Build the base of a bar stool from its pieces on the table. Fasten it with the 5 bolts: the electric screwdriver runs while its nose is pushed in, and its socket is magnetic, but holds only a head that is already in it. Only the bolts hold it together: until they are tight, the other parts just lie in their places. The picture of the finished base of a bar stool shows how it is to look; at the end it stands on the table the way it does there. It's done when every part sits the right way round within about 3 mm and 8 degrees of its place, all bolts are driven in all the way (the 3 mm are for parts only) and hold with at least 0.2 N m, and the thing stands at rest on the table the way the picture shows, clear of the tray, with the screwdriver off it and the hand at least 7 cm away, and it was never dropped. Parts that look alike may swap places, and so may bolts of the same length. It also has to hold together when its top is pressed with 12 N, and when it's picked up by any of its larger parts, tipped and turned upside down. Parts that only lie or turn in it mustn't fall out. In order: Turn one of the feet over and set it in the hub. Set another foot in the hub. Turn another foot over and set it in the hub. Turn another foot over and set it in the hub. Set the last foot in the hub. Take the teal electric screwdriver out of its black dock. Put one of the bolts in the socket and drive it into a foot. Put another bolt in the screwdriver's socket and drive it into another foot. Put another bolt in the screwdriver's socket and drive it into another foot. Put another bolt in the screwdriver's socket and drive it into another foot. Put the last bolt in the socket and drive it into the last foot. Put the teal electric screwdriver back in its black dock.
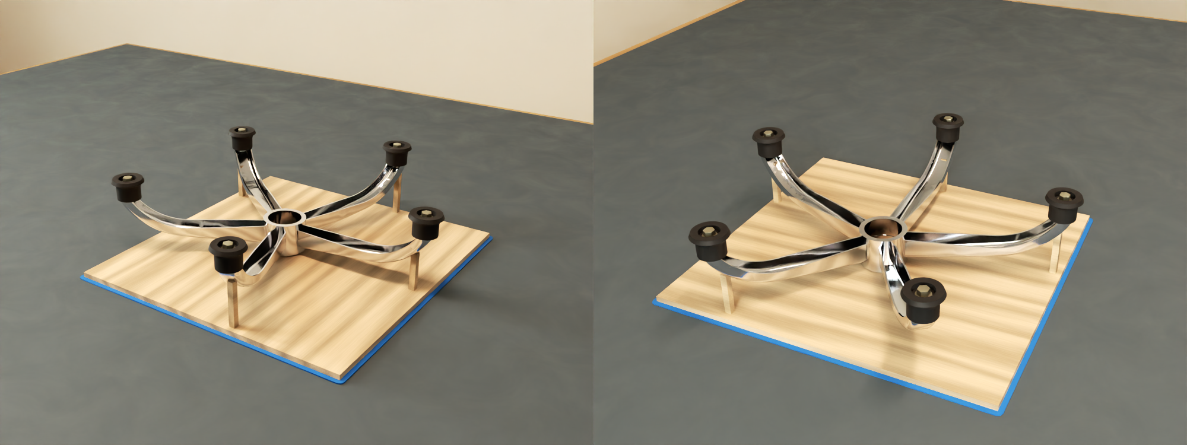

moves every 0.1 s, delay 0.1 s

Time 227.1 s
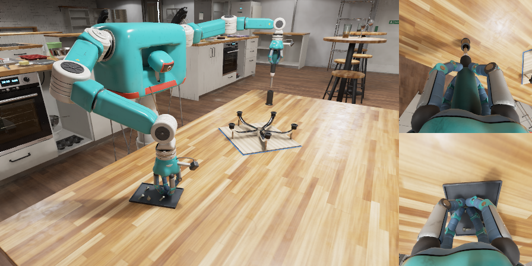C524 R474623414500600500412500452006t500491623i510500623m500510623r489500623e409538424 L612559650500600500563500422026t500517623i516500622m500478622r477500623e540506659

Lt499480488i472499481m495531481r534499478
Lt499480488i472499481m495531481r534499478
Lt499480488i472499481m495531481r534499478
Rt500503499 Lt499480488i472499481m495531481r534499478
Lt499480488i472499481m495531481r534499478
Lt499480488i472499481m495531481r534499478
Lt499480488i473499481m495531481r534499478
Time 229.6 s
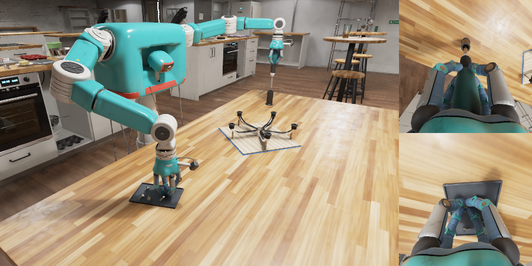C524 R474623414500600500412500452006t500491623i510500623m500511623r489500623e409538424 L612559650500600500563500422026t500517623i516500622m500478622r477500623e540506659

Rm499495498 Lt499480488i473499481m495531481r534499477
Rm499495497 Lt499480488i473499481m495531481r534499477
Rm499495497 Lt499480488i473499481m495531481r534499478
Rm499495497 Lt499480488i473499481m495531481r534499478
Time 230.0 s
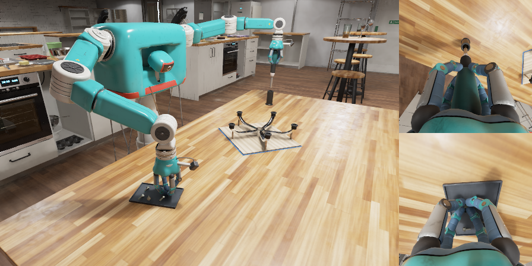C524 R474623414500600500412500452006t500491623i510500623m500510623r489500623e409538424 L612559650500600500563500422026t500517623i516500622m500478622r477500623e540506659

Rm499495498 Lt499480488i473499481m495531481r534499478
Rm499495498 Lt499480488i473499481m495531481r534499477
Rm499495498 Lt499480488i473499481m495531481r534499477
Rm499494498 Lt499480488i473499481m495531481r534499478
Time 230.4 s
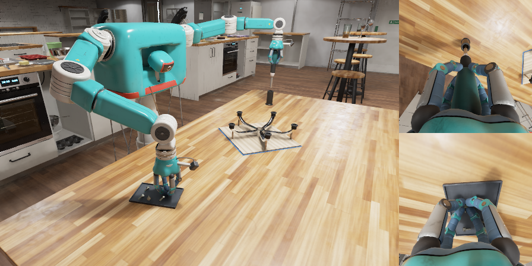C524 R474623414500600500412500452006t500491623i509500623m500511623r490500623e409538424 L612559650500600500563500422026t500517623i516500622m500478622r477500623e540506659

Rm499495498 Lt499480488i473499481m495531481r534499478
Rm499495497 Lt499480488i473499481m495531481r534499478
R499497502m499495497 L497496498t499480488i473499481m495531481r534499477
R500493505m499495497 L493494495500501500500t499480488i473499481m495531481r534499477
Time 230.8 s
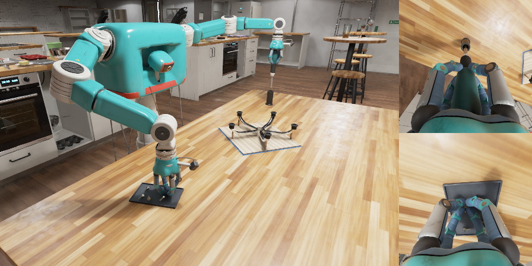C524 R474623415500600500412500452006t500491623i509500623m500511623r489500623e409538424 L612559650500600500563500422026t500517623i516500622m500478622r477500623e540506659

R503487511500495500500t500504498m499495498 L486494490499504499500t499480488i473499481m495531481r534499478
R506483519500488500500m499495498 L477495484497506498500t499480488i473499481m495531481r533499478
R508483530500480500500m499495498 L469497477496509498500t499480488i473499481m495531481r534499478
R510485539500472500500m499494497 L464500471495512498500t499480488i473499481m495531481r534499477
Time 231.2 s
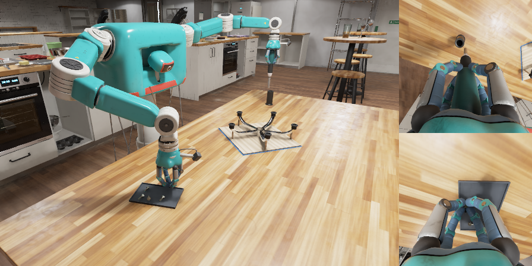C524 R475618421500600500419500441006t500491623i509500623m500511623r490500623e409536423 L604558644502600497557497418026t500517623i516500622m500478622r477500623e535504665

R512490544501465500500m499494497 L462504468494513498500t499480488i473499481m495531481r534499477
R513495545501461500500m499494497 L462508469493514497500t499480488i473499481m495531481r534499477
R512499544500459500500m499495497 L462510470493515497500t499480488i473499481m495531481r534499478
R512500544500458500500m499495497 L463509469493516498500t499480488i473499481m495531481r534499478
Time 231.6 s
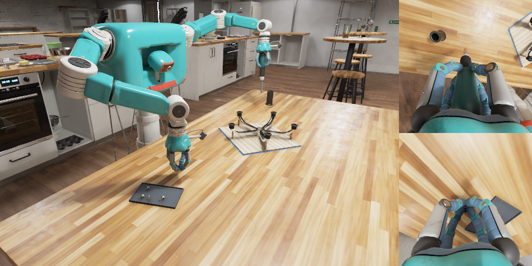C524 R481615440500600500461500408006t500491623i509500623m500511623r490500623e414536424 L588562630505599488539487409025t500517623i516500622m500478622r477500623e525499673

R512500541500460500500m499495498r507500497 L465510468492517498500t499480488i473499481m494531481r534499477
R511502536500462500500m499495498 L466513467491517498500t499480488i473499481m494531481r534499478
R509505530500466500500m499495498 L466514466491516498500t499480488i473499481m494531481r533499478
R507509524500473500500m499494498r506500497 L466514466491516498500t499480488i473499481m494531481r534499478
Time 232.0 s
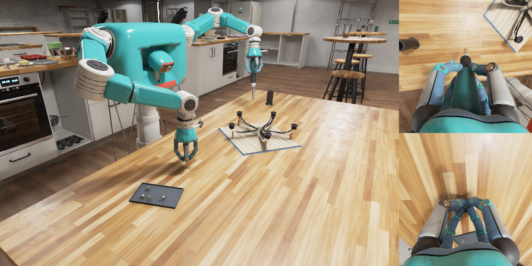C524 R486617457500600500521500402006t500491623i509500623m500511623r490500623e424538427 L573568615504597475514475404025t500517623i516500622m500478622r477500623e520497676

R505511517500482500500m499494497 L466513465491517498500t499480488i473499481m494531481r534499477
R503511511500490500500m499494497 L465513464490517498500t499480488i473499481m494531481r534499477
R501507506500496500500m499495497 L466512464489517498500t499480488i473499481m494531480r534499477
R500503502m499495498 L467512464489517498500t499480488i473499481m494531480r534499477
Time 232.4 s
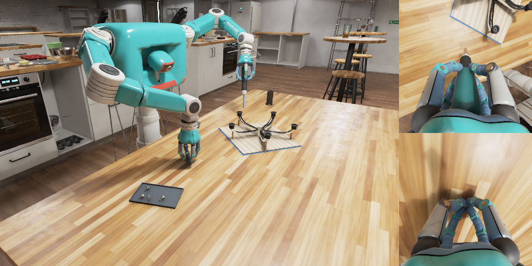C524 R488622464499600500544500410006t500491623i509500623m500510623r490500623e430541430 L558575599499592461489461408025t500517623i516500622m500478622r477500623e521498676

R500501501m499495498 L468512464488517499500t499480488i473499481m494531480r534499477
Rt500503498i496500498m499495498 L469513464488517499500t499480488i473499481m494531480r534499477
Rt500501499i498500499m499498499r503500499 L470514463487516499500t499480488i473498481m494531480r534499477e521518486
Rt500499500i501500500m500500499r499500500 L471515462487516499500t499480488i473498481m494531480r534499477
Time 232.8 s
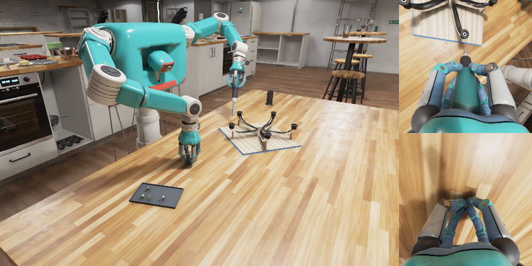C524 R488623464499600500544500410006t500491623i509500623m500511623r490500623e431542431 L544582582489584447466447423025t500516623i516500622m500478622r477500623e527504672

Rt500498500i502500500m500502500r498500500 L473514461486515499500t499480489i473498482m494531481r534499478
Rt500497500i503500500m500503500r497500500 L473513460486514499500t499480489i473498482m494531481r534499478e521530479
R499498498t500496500i504500500m500504500r496500500 L474512460485514499500t499480489i473498482m494532481r534499478
R497497494t500491500i509500500m500509500r491500500 L475511462485513499500t499481488i473498481m494532480r533498477
